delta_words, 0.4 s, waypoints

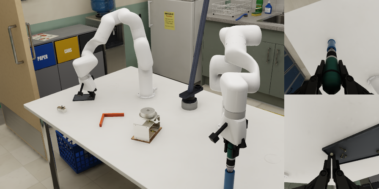R -383 913 2016, 18 94 28, -86 2 50, 3. L 312 737 1053, 0 100 0, -47 0 88, 33. Camera 953, -2 42 91, 100 5 0

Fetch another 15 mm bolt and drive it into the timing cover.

R right 40 up 27 near 59 tipnear 13 ccw 10 tipright 9 open 2 L left 1 up 59 near 1 tipaway 0 close 33
